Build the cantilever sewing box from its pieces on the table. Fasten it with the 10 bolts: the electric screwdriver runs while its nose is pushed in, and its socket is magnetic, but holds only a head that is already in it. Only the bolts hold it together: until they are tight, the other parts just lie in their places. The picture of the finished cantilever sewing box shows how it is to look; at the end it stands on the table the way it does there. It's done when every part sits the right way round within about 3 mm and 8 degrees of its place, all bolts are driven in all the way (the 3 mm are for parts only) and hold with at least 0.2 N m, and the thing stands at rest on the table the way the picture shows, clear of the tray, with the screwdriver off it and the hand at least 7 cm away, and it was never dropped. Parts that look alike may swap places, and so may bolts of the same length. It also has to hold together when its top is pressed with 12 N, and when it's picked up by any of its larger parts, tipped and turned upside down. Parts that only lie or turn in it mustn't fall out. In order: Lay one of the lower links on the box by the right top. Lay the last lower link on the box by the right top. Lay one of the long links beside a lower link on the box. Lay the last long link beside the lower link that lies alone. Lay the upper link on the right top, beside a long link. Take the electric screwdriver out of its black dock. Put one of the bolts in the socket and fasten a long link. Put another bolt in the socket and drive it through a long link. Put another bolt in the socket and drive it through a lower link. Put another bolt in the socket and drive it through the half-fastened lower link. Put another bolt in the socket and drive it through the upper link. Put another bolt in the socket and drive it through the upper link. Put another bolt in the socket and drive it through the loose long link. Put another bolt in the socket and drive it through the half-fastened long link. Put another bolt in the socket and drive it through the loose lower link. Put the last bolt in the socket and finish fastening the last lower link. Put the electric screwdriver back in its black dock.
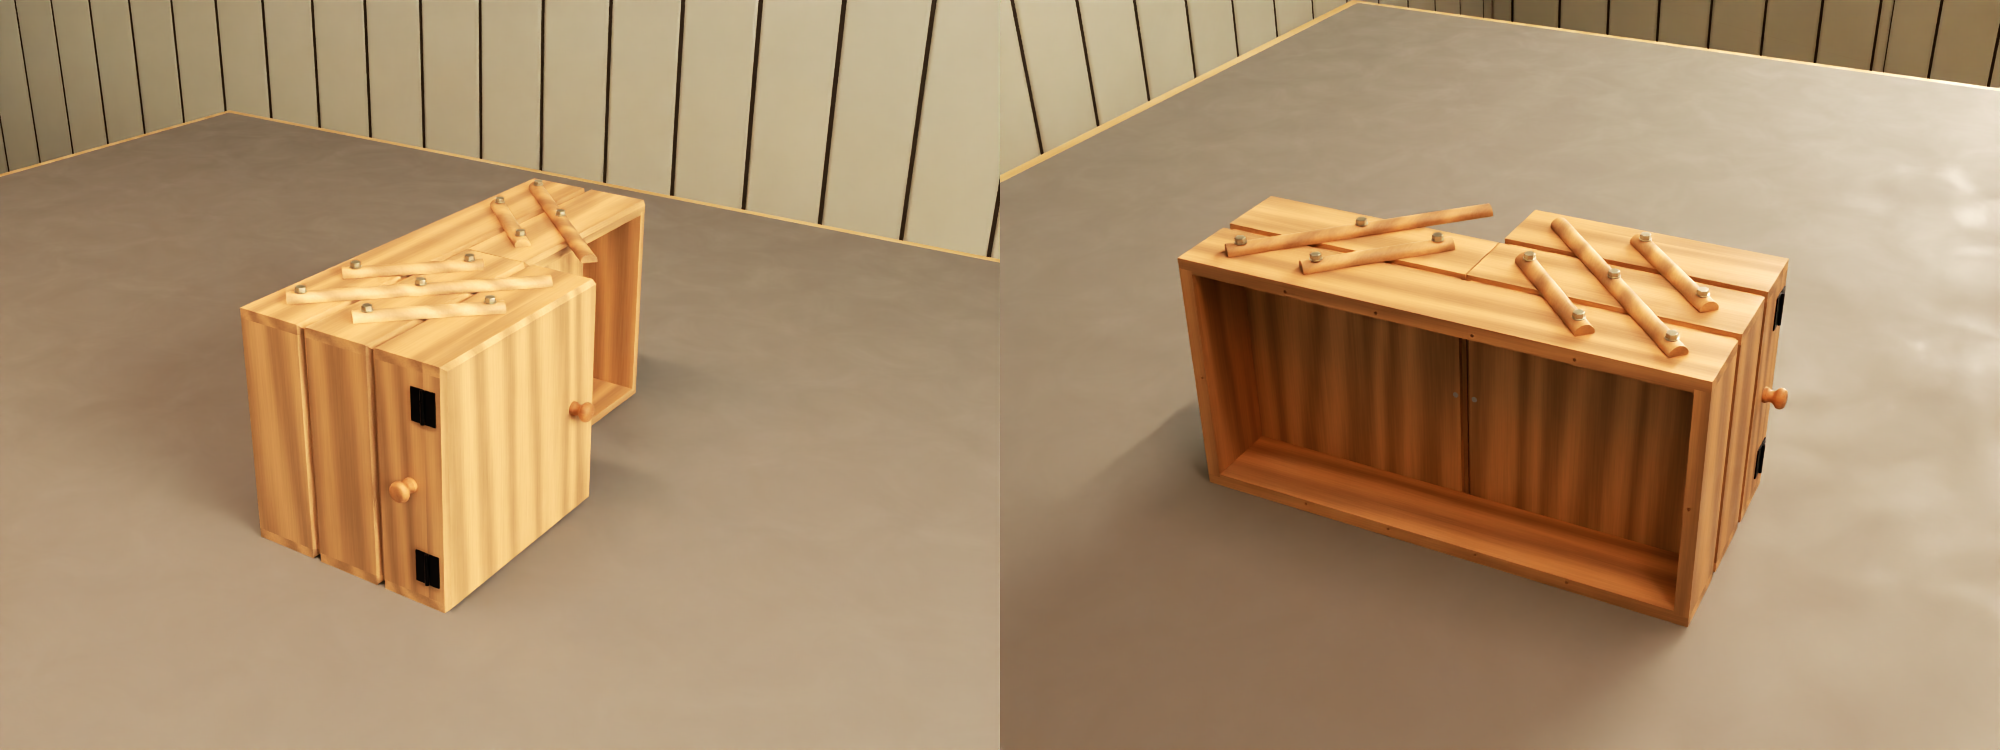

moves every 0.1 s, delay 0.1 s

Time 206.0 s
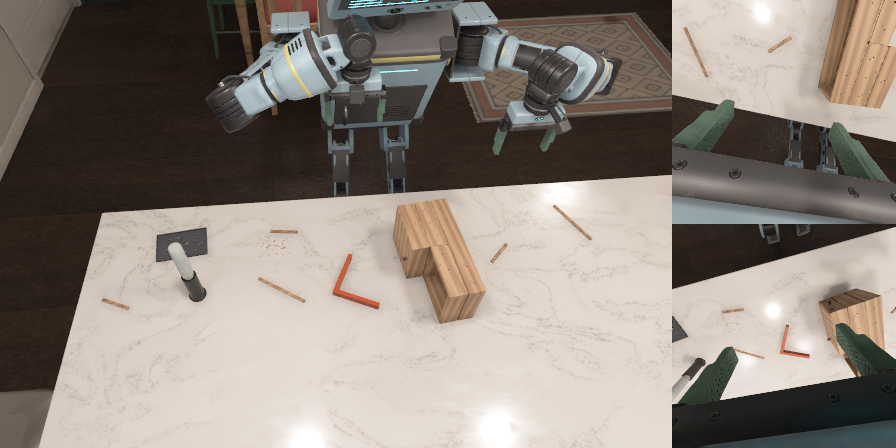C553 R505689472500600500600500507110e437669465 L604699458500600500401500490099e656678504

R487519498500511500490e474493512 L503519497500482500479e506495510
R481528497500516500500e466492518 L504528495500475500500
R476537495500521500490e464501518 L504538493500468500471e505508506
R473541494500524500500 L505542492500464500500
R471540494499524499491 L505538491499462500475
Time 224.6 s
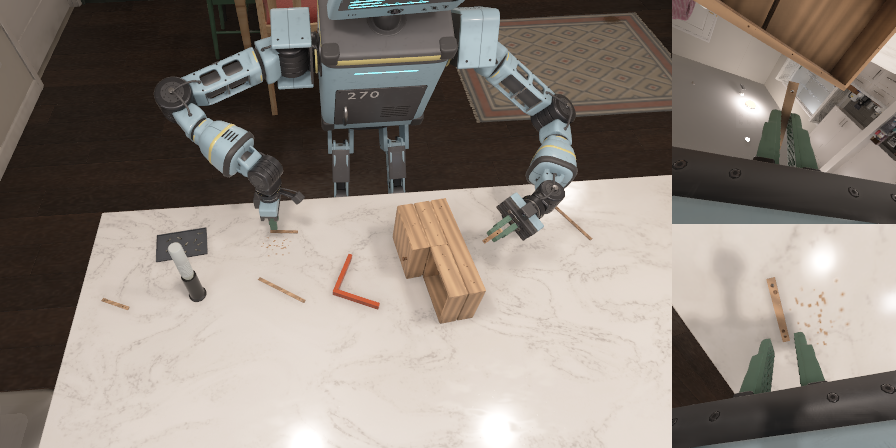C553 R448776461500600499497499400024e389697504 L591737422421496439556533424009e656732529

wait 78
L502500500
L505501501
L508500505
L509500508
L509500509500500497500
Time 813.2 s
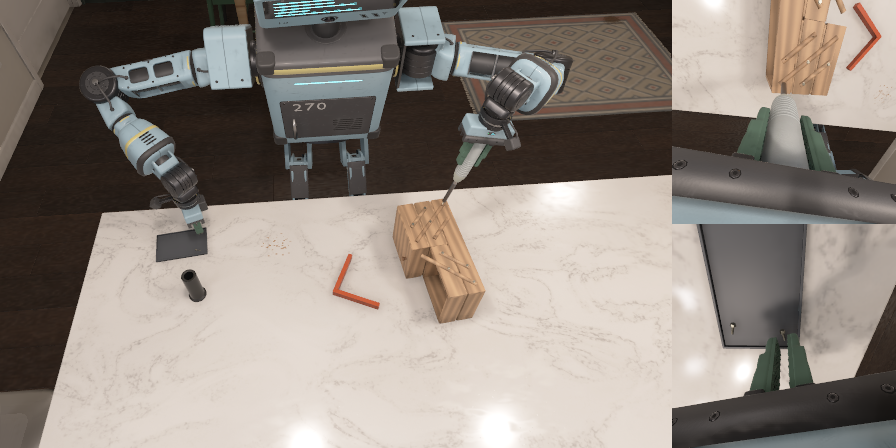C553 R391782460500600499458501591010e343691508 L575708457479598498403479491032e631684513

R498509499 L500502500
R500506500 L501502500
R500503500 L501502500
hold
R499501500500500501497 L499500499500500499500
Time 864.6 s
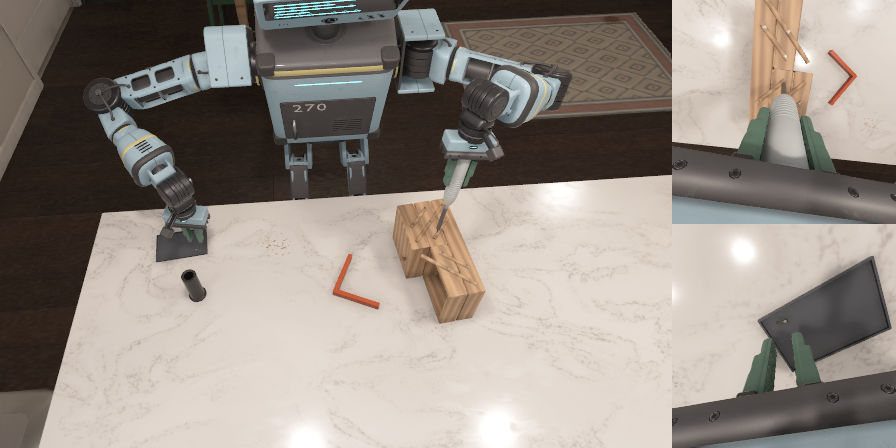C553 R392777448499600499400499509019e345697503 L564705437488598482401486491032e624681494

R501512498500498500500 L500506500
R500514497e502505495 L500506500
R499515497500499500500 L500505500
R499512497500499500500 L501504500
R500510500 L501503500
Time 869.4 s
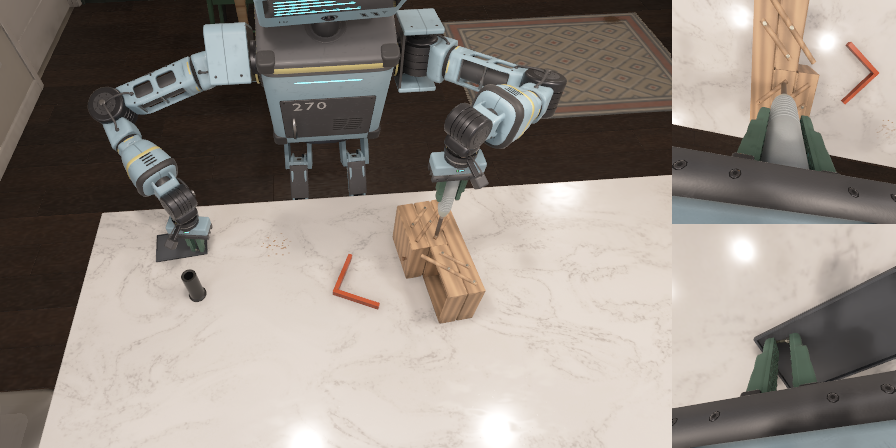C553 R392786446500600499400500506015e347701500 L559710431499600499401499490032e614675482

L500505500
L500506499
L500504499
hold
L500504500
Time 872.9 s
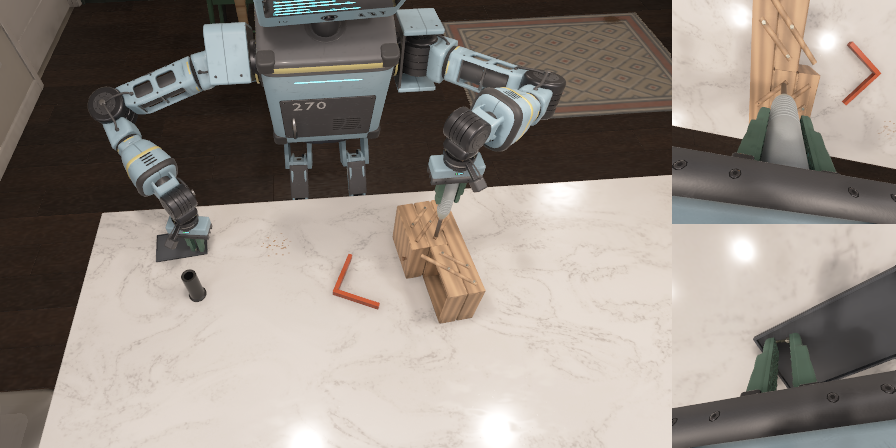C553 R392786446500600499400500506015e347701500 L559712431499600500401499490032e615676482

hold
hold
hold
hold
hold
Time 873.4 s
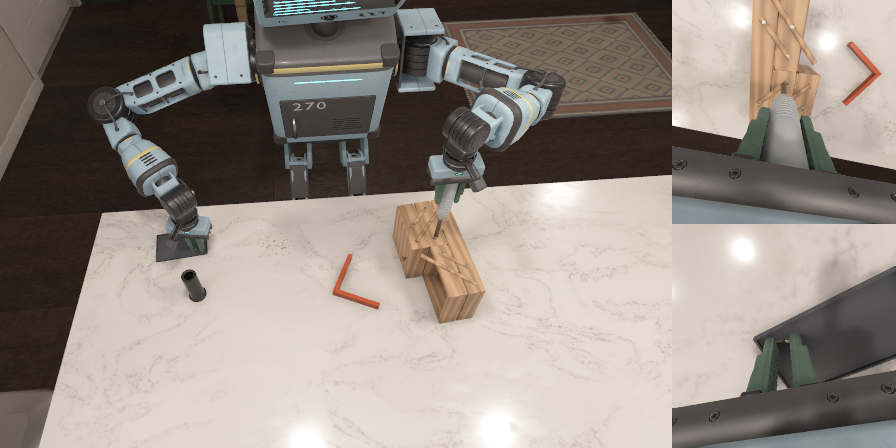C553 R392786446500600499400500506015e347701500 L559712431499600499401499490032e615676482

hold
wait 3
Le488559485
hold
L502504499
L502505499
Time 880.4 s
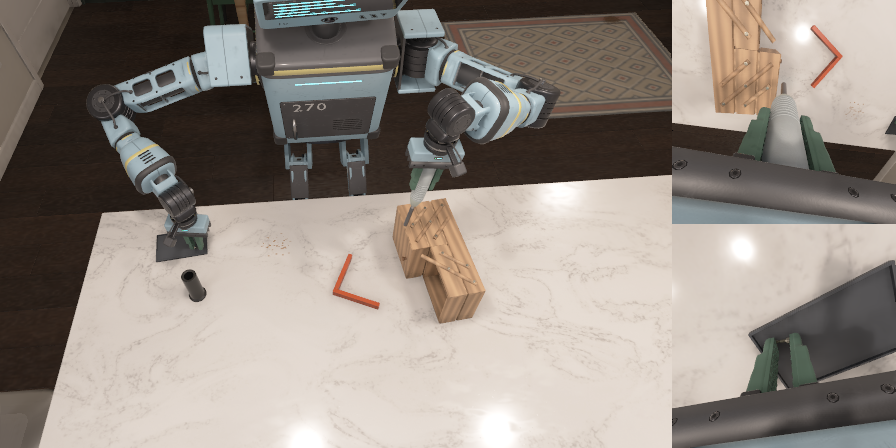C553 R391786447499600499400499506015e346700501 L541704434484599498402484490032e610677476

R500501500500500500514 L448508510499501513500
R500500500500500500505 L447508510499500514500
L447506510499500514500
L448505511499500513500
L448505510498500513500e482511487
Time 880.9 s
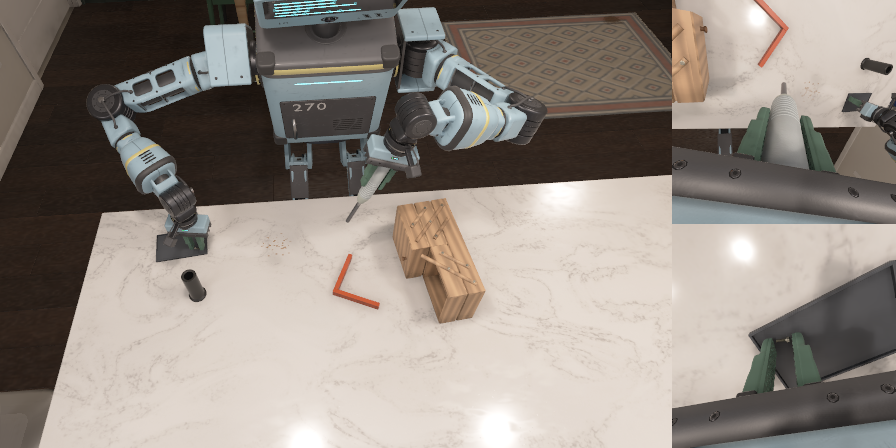C553 R391786447499600499400499506020e346700501 L512708439461592496408461491032e602683469

R500497500 L454506508499500511500
R500494501500501500500 L461507506499500509500
R500491500500506500500 L472508504499500507500
R501490500500514500497 L481508502
R502491500500526500507 L490506500500500502500
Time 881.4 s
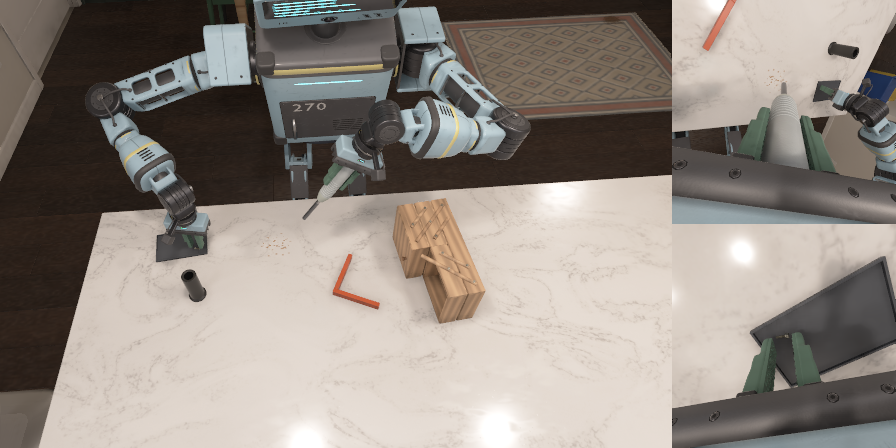C553 R391783447499600499401500513020e345699502 L491712443447584495416447492032e593689462

R502494499500536500497 L495504499
R502495499500541500500
R502494499500542500495
R502495499500543500500
R502495499500542500500
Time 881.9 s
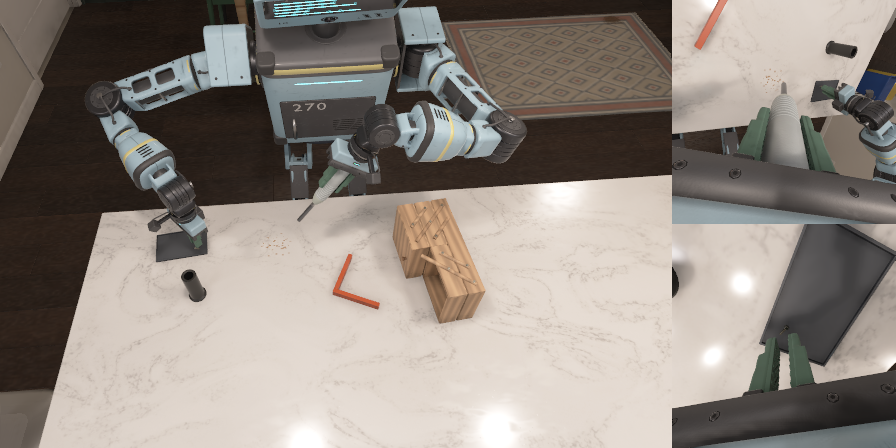C553 R392779447499600499433500574012e345698502 L489714442446584495416446492032e591690461

R502495499500542500500
R501495499500542500497
R501496499500535499506
R501497499500526499500
R500498500500514500500
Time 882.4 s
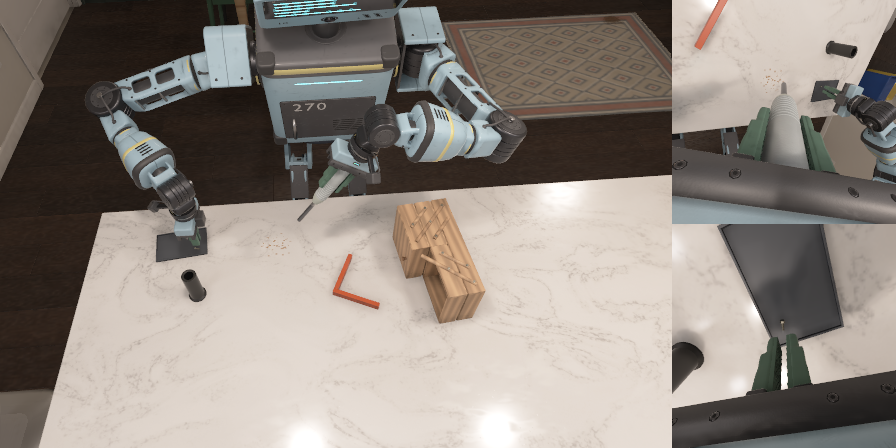C553 R393777446500600499499501600008e345699502 L489714443446584495416446492032e591690461

hold
hold
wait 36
R500501500
R500502500
R499505500500501500500
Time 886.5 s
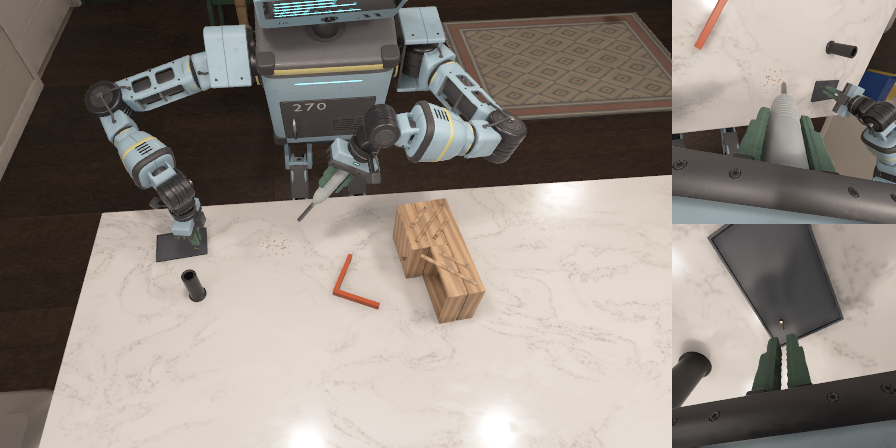C553 R393777446500600499506501600008e345699502 L489714443446584495416446492032e591690461

R500509500
R501513501500501500500
R501515500500502500500
R500514499
R500511500
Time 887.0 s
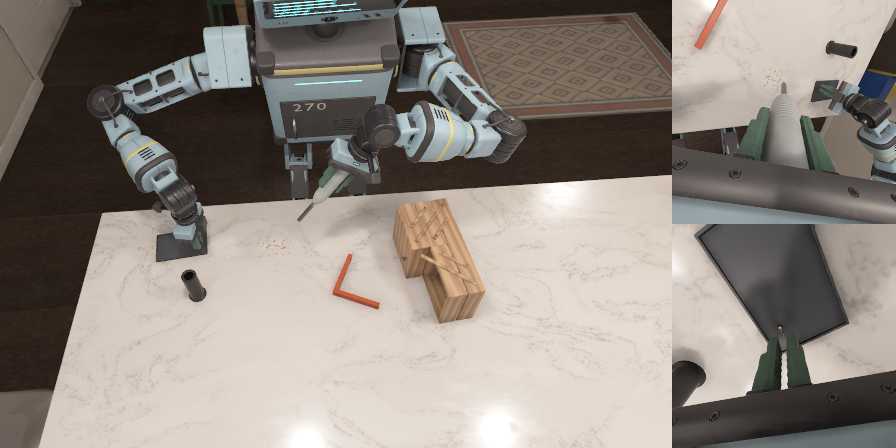C553 R393782446500600500508500600008e346702502 L489714443446584495416446492032e591690461

R500508500
R500505500
R500503500
hold
hold
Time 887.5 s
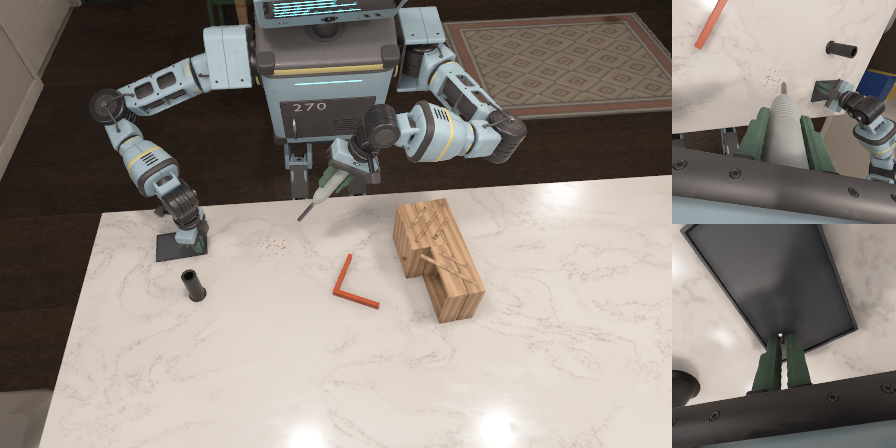C553 R393786446500600500509501600008e347704501 L489714442446584495416446492032e591690461

R500500500500500500492
hold
hold
hold
hold
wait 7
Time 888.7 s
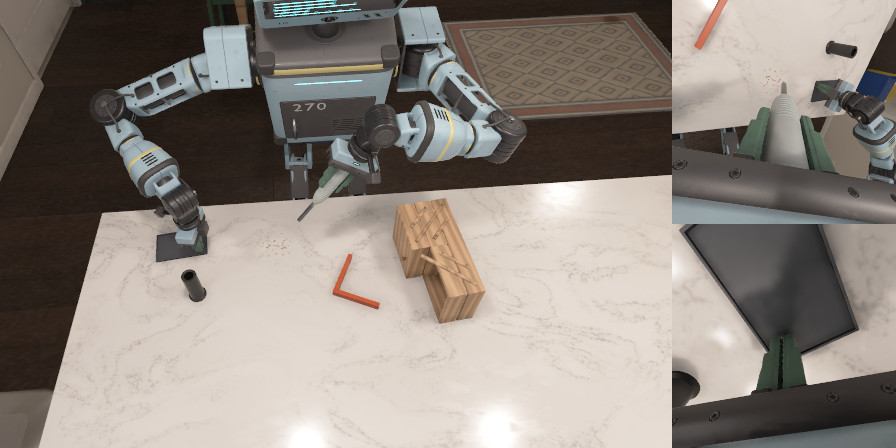C553 R393786446500600500509501600002e347704501 L489714442446584495416446492032e591690461

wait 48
R500499500
R499496500
R499493500
R501491500
R503488500500498500500
R505485499500494499500
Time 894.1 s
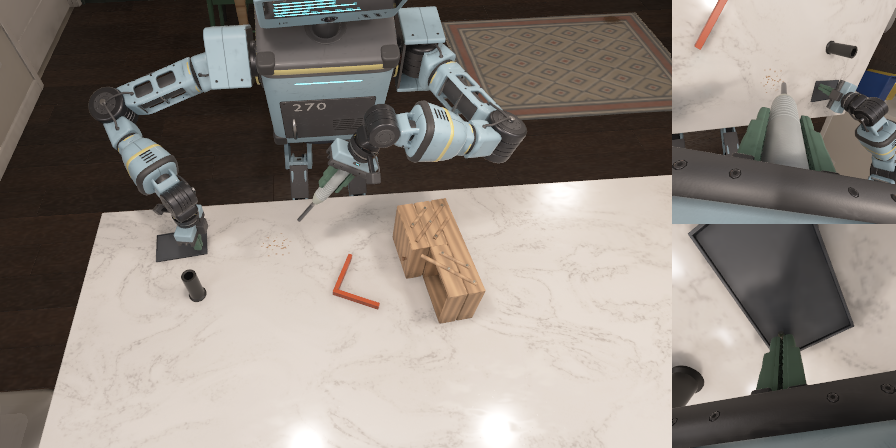C553 R393783446499600499508501600002e346702501 L489714443446584495416446492032e591690461

R508484499500487498500
R514485498500480496500e500494496
R520486498499472494500
R525488498498466493500
R527491499497462492500
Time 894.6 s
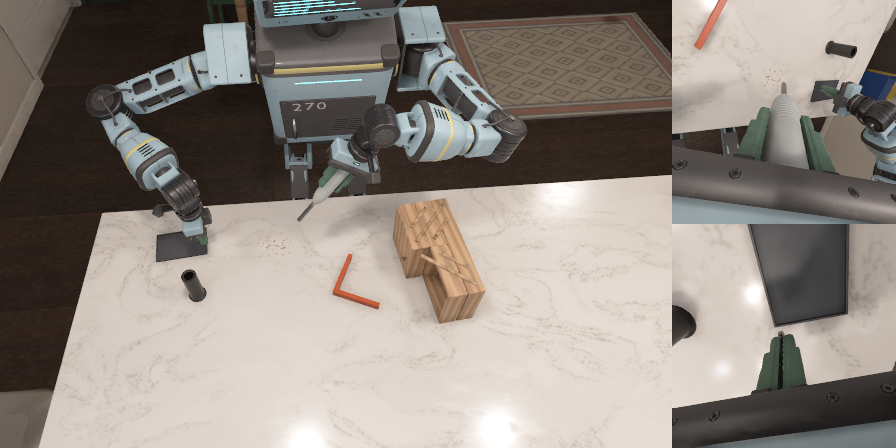C553 R401775445506600499472502596002e346700500 L489714442446584495416446492032e591690462

R529491498496460492500
R530491498494459492500
R530491498493460492500
R529491498492460491500
R529490498491460491500
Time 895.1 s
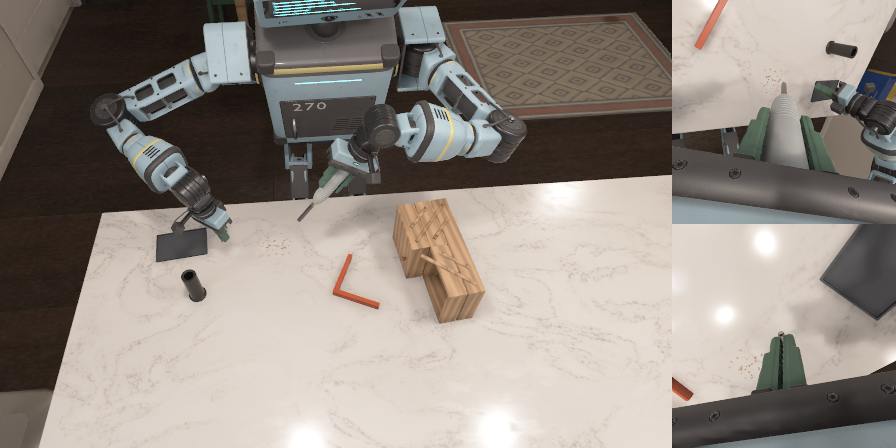C553 R417770444521598500415518550002e349704496 L489714442446584495416446492032e591690462

R529490499490460491500
R528490498489461491500
R527490498487462491500
R527490498486462491500e505504489
R527491498485462491500
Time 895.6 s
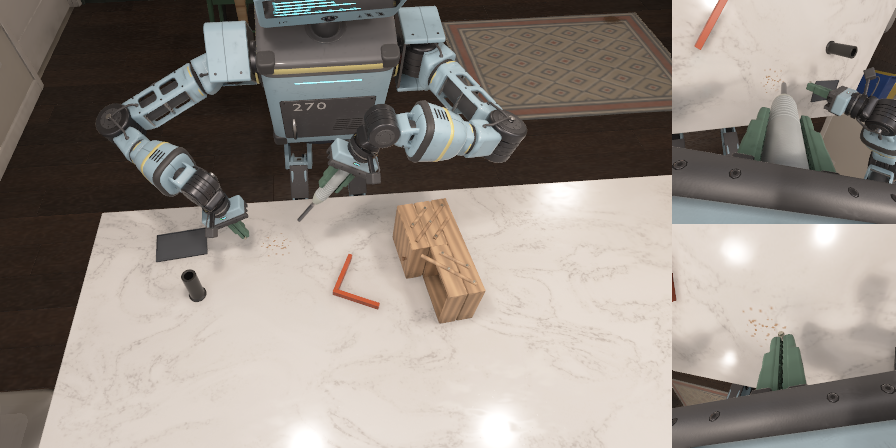C553 R432765443536593502410536475002e352708491 L489714442446584495416446492032e591690462

R528492498484462491500
R528491498482463491500
R529490498481464490500
R529489498481464490500
R527490498480466491500
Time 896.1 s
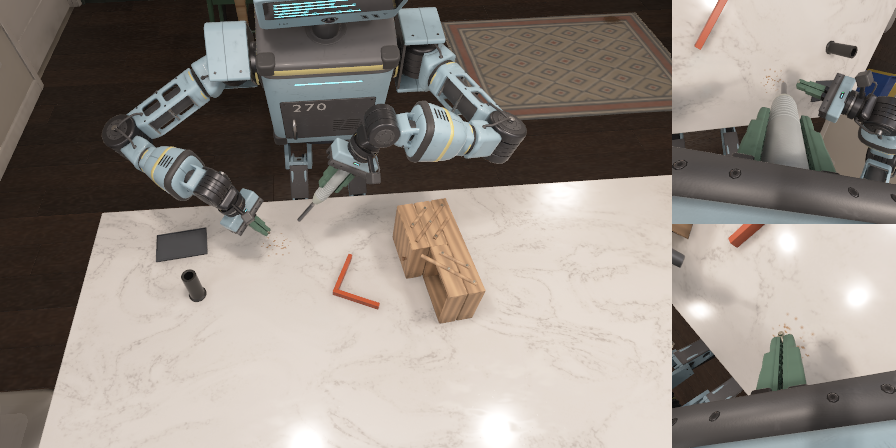C553 R448760442550586503456528414002e356712485 L489714443446584495416446492032e591691461

R527490498481469491500
R527488499484475493500
R523488500488481495500
R517490500491487496500
R511492499495493497500
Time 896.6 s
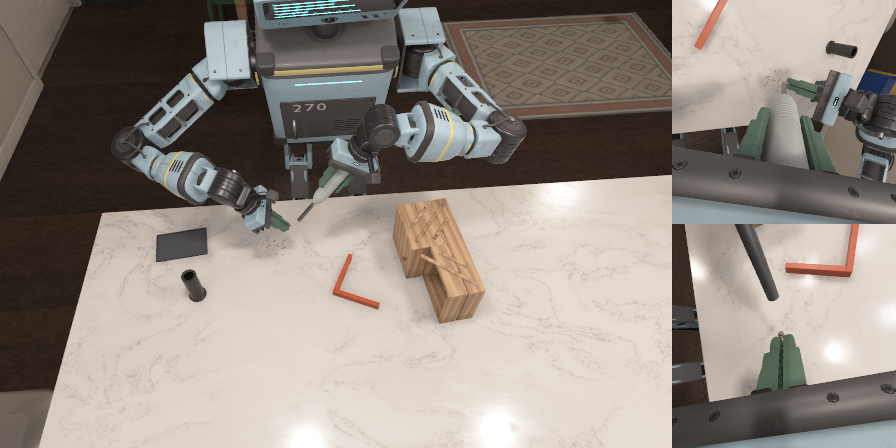C553 R461754442559581505505503400002e363717478 L489714442446584495416446492032e591691461

R507495500
R503497500
hold
hold
hold
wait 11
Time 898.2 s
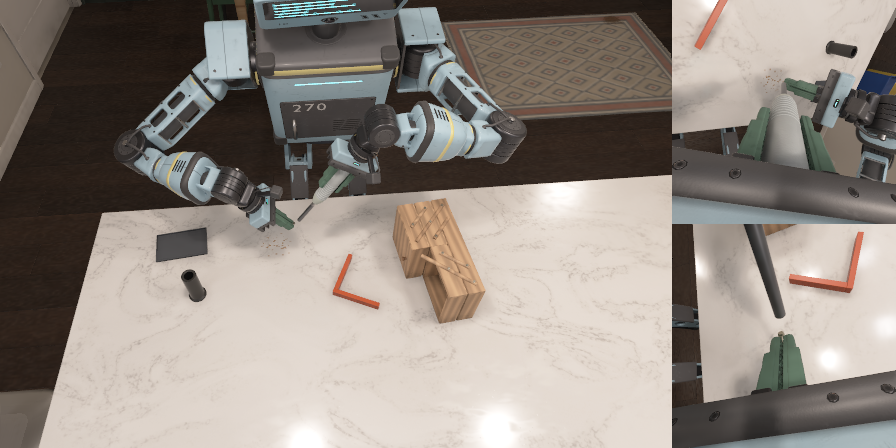C553 R464752441560580505508500400002e364718477 L489714443446584495416446492032e591691461

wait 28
R501499499
R502498498
R504497498
R506496498
R505496499
R504496499
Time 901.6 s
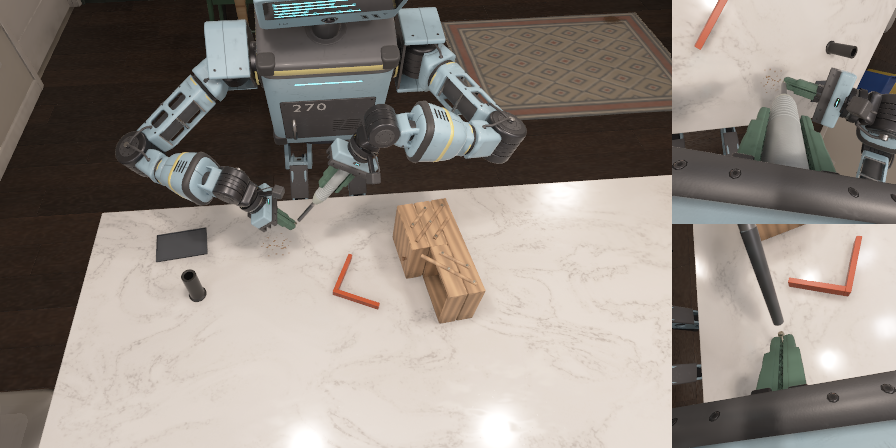C553 R466750441560580505508500400002e366718475 L489714442446584495416446492032e591691461

R503495500
R502494501
R502495501
R502496500
R501497500
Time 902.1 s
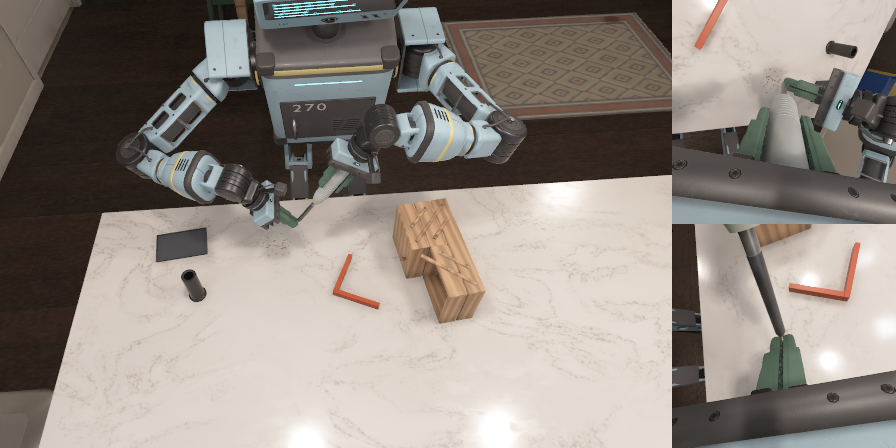C553 R467748441560580505508500400002e367718473 L489714443446584495416446492032e591691461

R500497500
R500498500500500498500
R500498500500500496500
R501498500500500493500e494499508
R503498500501500489500
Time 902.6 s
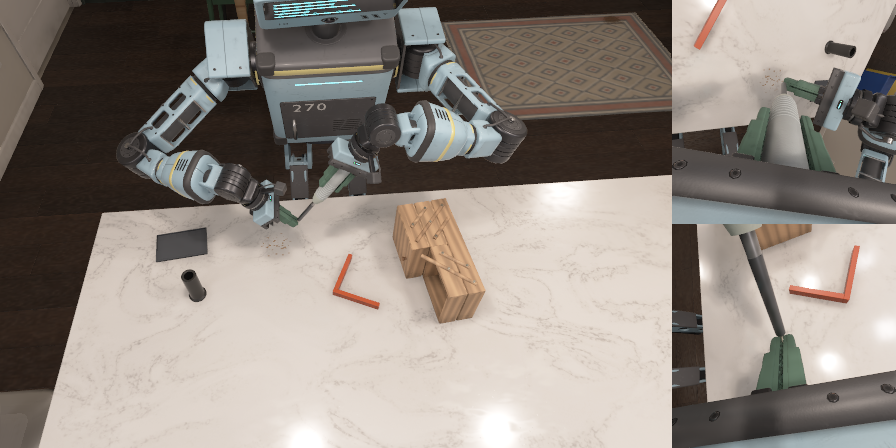C553 R467747440562578505508500400002e366718474 L489713443445584495417445492032e591691461

R504497501501500488500
R504495501500500491500
R504494500
hold
hold
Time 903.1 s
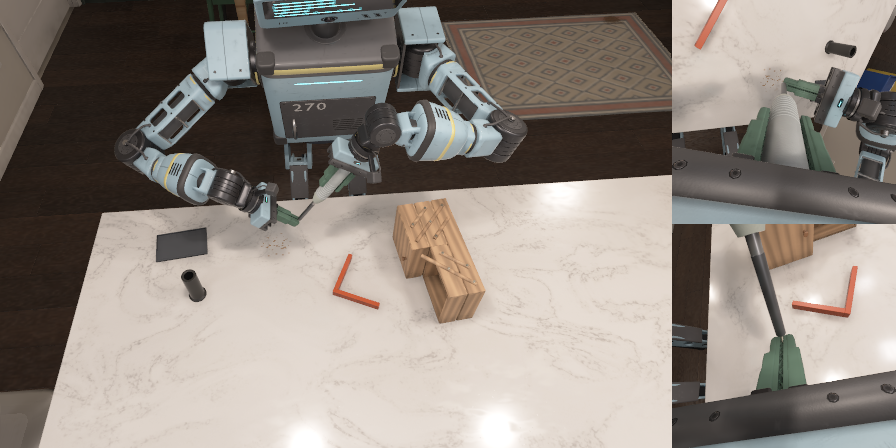C553 R468746441572569505508499400002e364719478 L490713442446584495416446492032e591690462

R500499501
R499500501
R499501500
R499501500
hold
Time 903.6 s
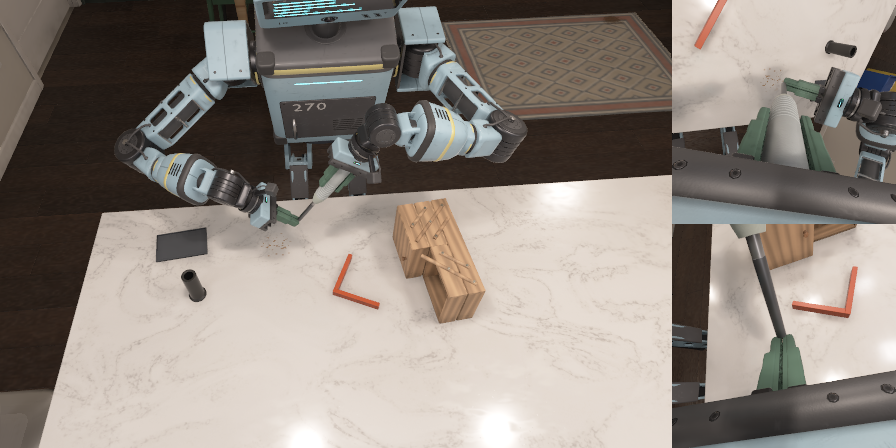C553 R468747441573569505508499400001e364719479 L490713443446584495417445492032e591690462

hold
hold
hold
hold
hold
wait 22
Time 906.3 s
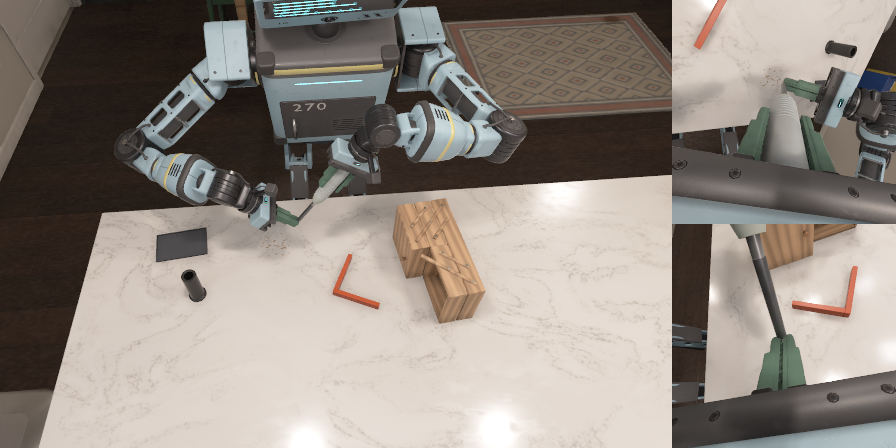C553 R468747441573568505508499400001e364719479 L489714443446584495417445492032e591691462

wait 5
R500499500
R501499500500500500514 L501500500
R501499500500500500508 L501500500500500500500
hold
R499500500500500500497
hold
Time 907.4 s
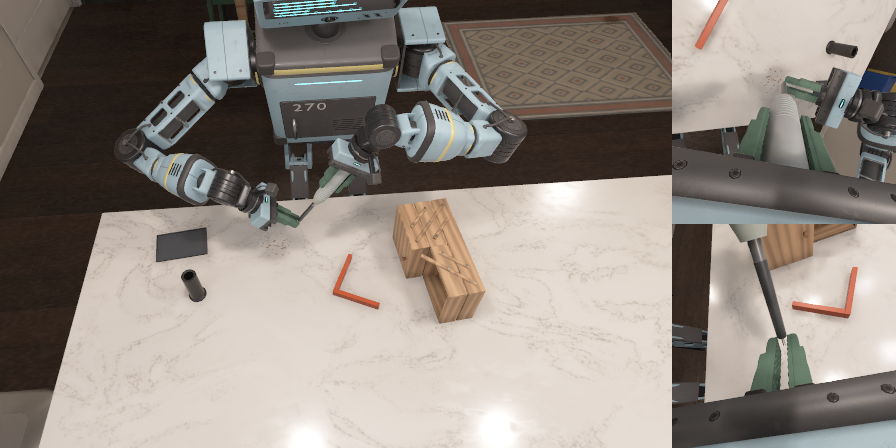C553 R468747441573568505508499400009e364719479 L490714442446584495416446492032e591691462

hold
R500501501
R499502500 L501497500
R498503500 L503495500
R495505499 L507493500
R491505499500500502506 L513491500500500500500
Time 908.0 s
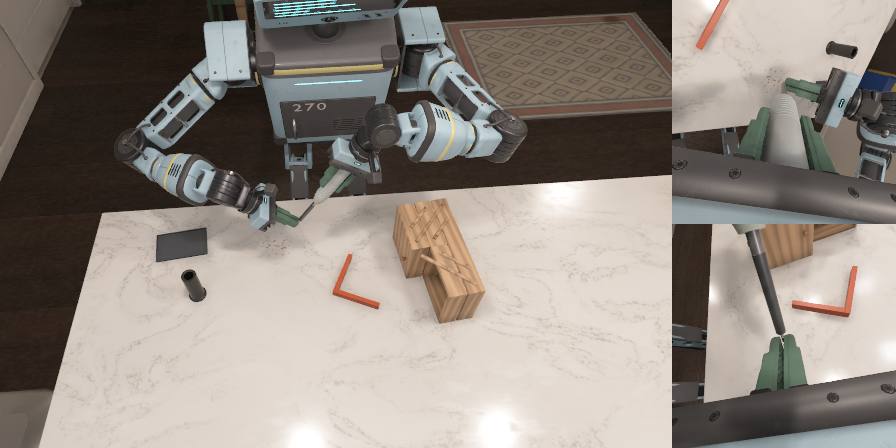C553 R467747441573568505508499400003e363719479 L490713443446584495416446492032e591690462

R485501499499500505500 L522492500500500498500
R478497499499500508500 L531492500500500497500
R470491498499500511500 L540493501500500496500
R464485497499500514500 L545494501501500494500e528491520
R458480496499500516500 L549494502501500494500
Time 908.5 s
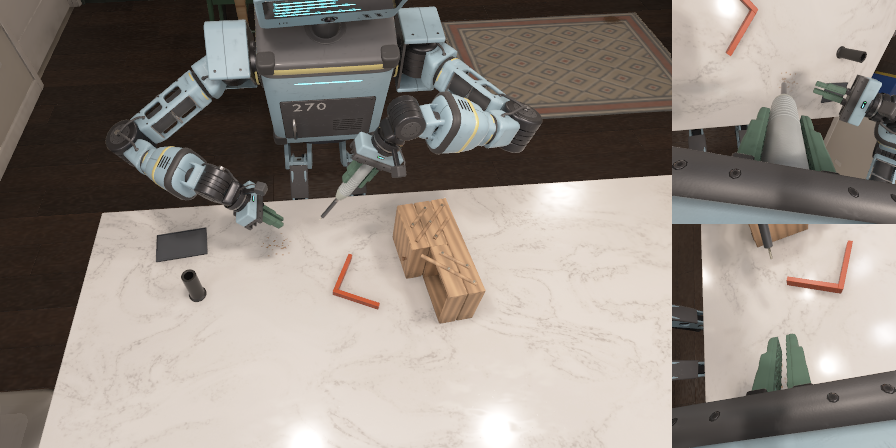C553 R456746439563578504508499400007e359714481 L506709443451587495414450492032e601688468

R456478496499500517500 L550495502501500494500
R455476495499500519500 L551496500500500493500
R456476494499500519500 L551497499500500493500
R456476493499500518500 L550497501501500494500e522494527
R455476494499500518500e497480499 L551496502501500494500
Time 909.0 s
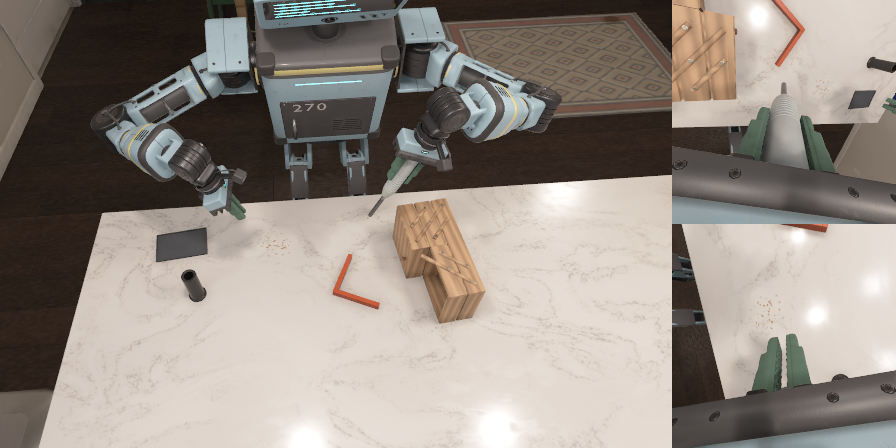C553 R432733437534594502508499400007e354701482 L534707443461592496408461492032e615685481

R457477495499500518500 L551494502500500494500
R460478495499500517500 L552492502500500493500
R466482495500499515500 L552494502501500493500
R474485495500500511500 L550495502501500494500
R483490497499500508500 L544498501501500495500
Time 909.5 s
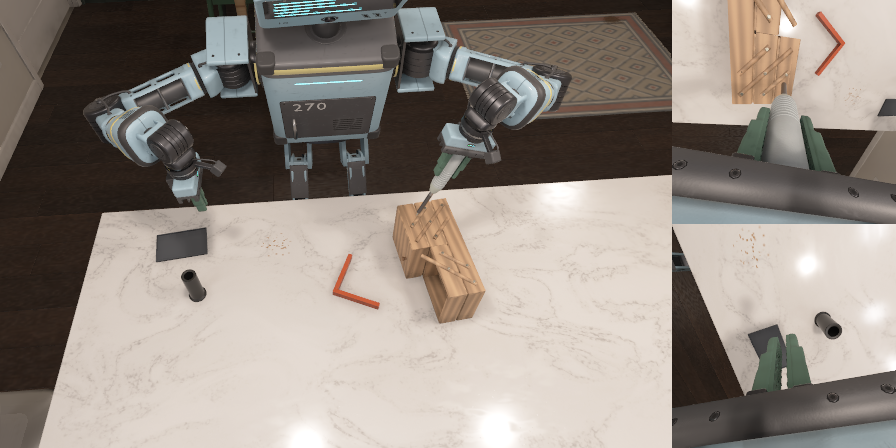C553 R411722434506600500508500400007e353693481 L561705445472596497404472492032e625682496

R490494499e499492500 L535499500500500495500
R495497500500500502500 L526501500500500496500e505498512
L516502501500500498500
L508501500
L503503499
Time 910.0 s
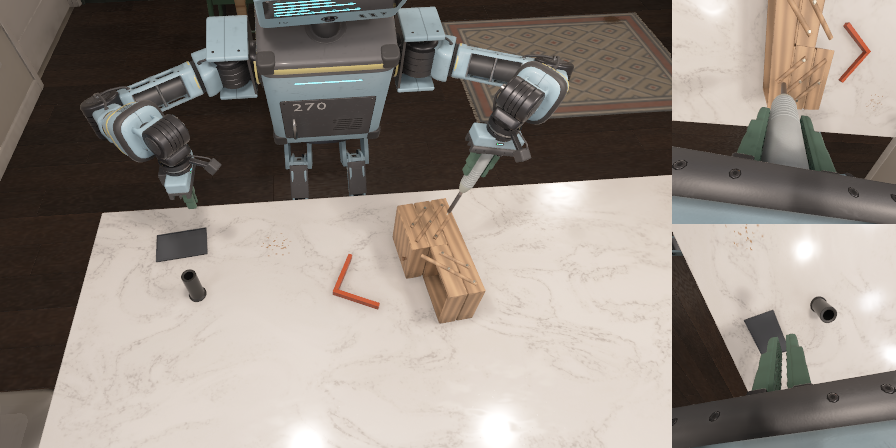C553 R407719433500600499508499400007e353690482 L576705445478598498403478492032e628682505

hold
hold
hold
hold
hold
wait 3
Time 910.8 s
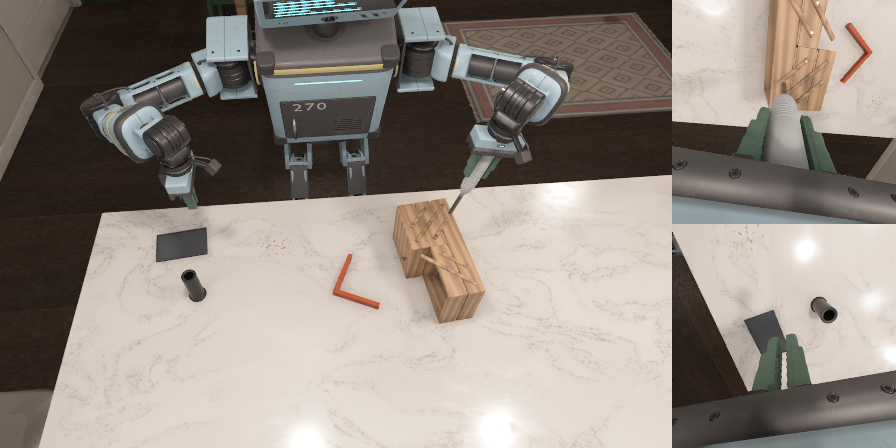C553 R407719433500600499508499400007e353690482 L577706445478598498403478491032e628682505

hold
hold
hold
hold
hold
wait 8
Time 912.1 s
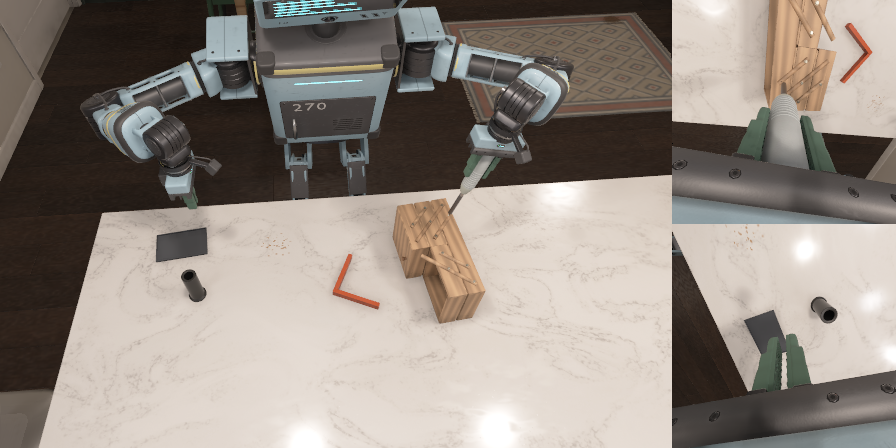C553 R407719433500600499508499400007e353690482 L577706445478598498403478491032e628682505

hold
hold
hold
hold
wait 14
L500500501
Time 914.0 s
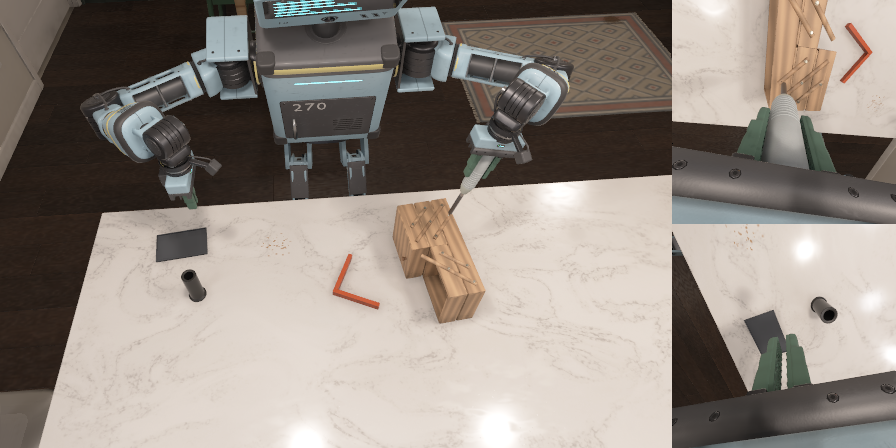C553 R407719433500600499508499400007e353690482 L577706445478598498403478491032e628682505

L500502501
L500504501
L500505501
L501505501
L501503500
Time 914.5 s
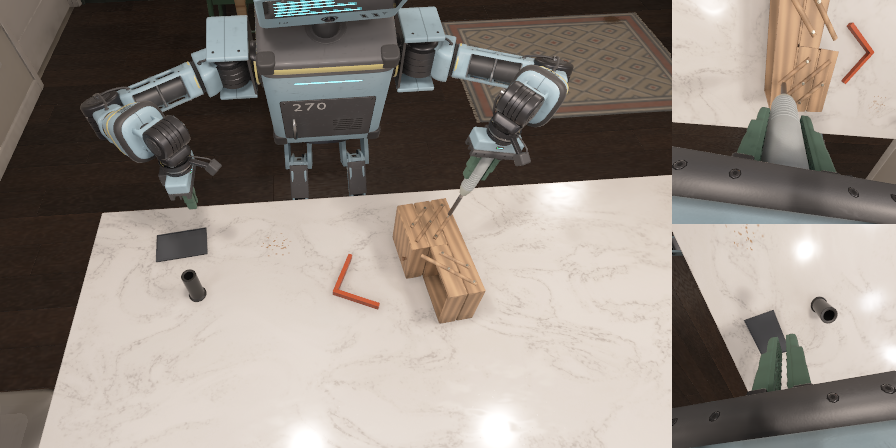C553 R407719433500600499508499400007e353690482 L577708445478598498403478491032e629683506

L500502500
L499502500
L500502501
L500501501
L500501500
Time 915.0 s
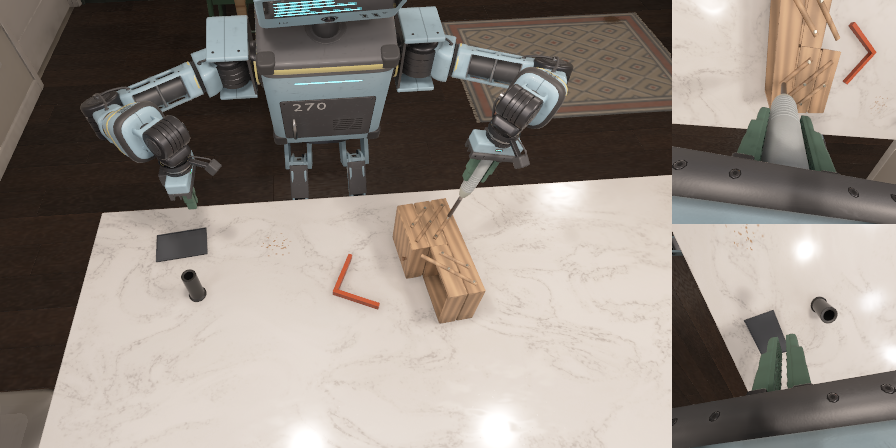C553 R407719433500600499508499400007e353690482 L577710445478598498403478491032e629683506

L500500500500500499500
L497499500500500497500
L494499499500500494500
L492499499501500493500
L491499499501500492500
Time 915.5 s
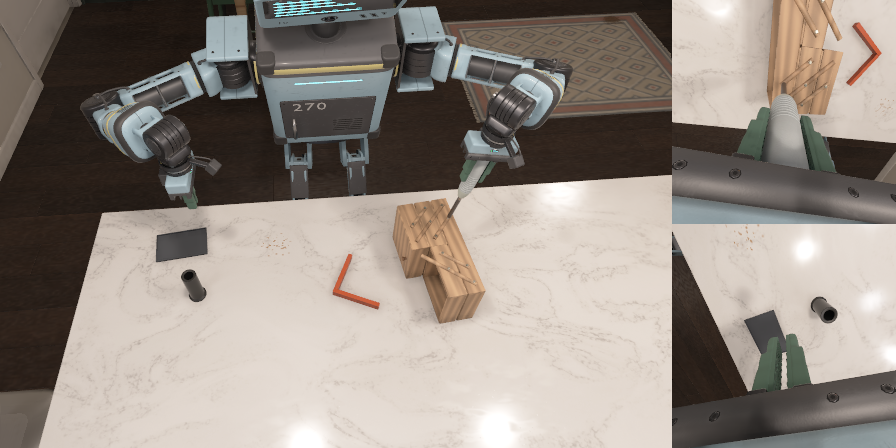C553 R407719433500600499508499400007e353690482 L575710445483599498402483492032e628683504

L491499499500500492500
L491498499500500493500
L491497499501500493500e493494486
Re501502499 L492497499501500493500
L494498499e496492492
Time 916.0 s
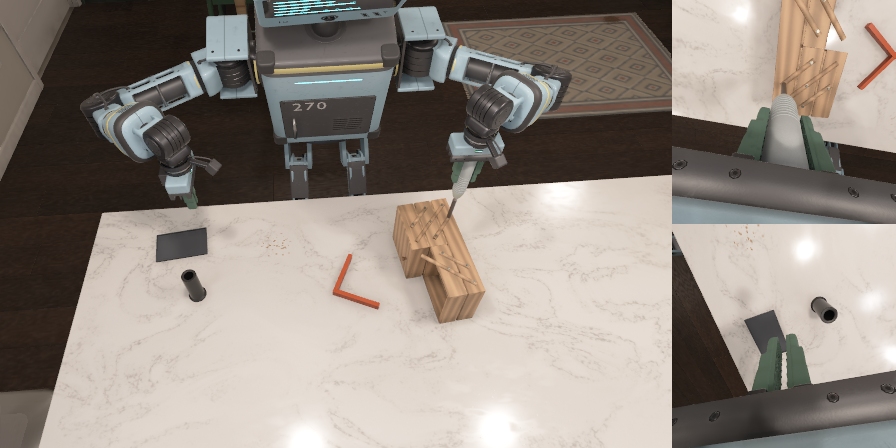C553 R407719433500600499508499400007e353690482 L570709445497600499400497491032e624682496

L497501500500500498500
L499499501
hold
hold
hold
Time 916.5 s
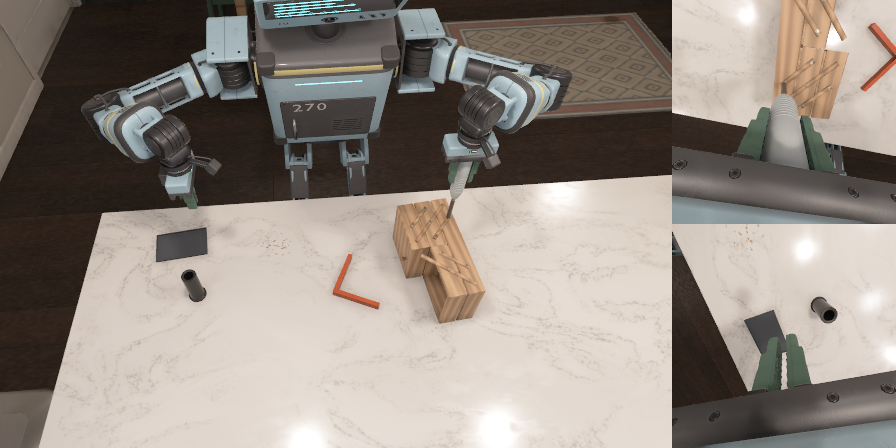C553 R407719433500600499508499400007e353691481 L569710445500600500400499491032e623680494

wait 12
L500501500
L500503500
L500504500
L500505500
hold
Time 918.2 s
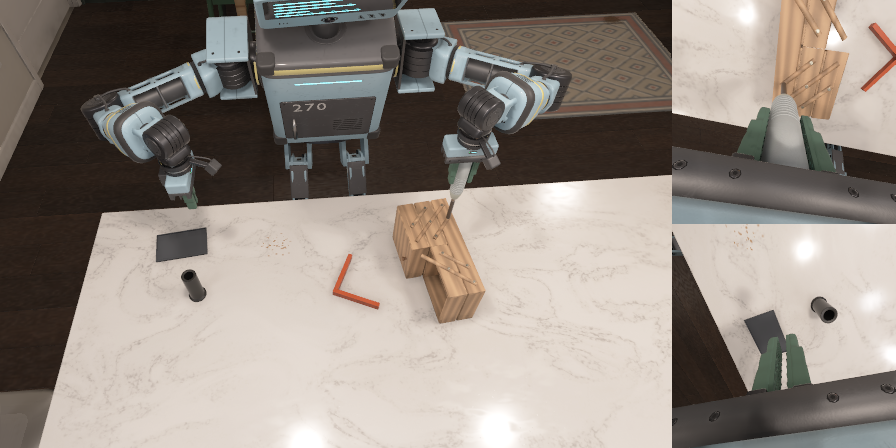C553 R407719434500600499508499400007e353691481 L569711445500600500400500491032e623680494

hold
L500504500
hold
hold
hold
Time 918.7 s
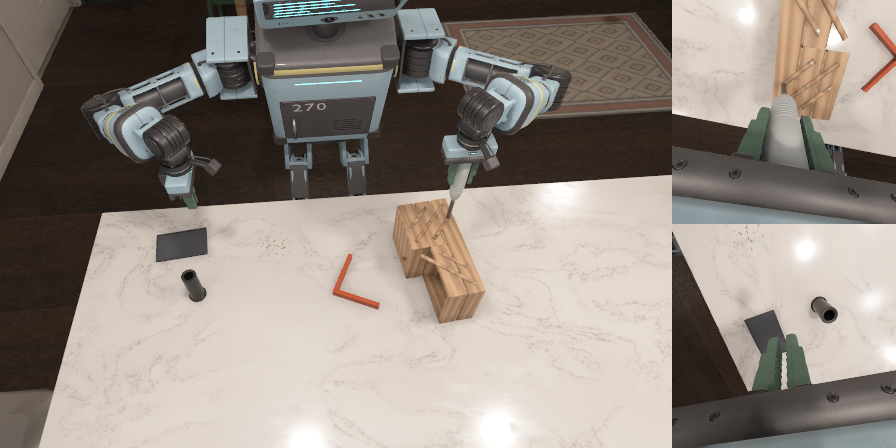C553 R407719434500600499508499400007e353691481 L569711445500600499400500491032e623681494

hold
L500504500
hold
hold
L500504500
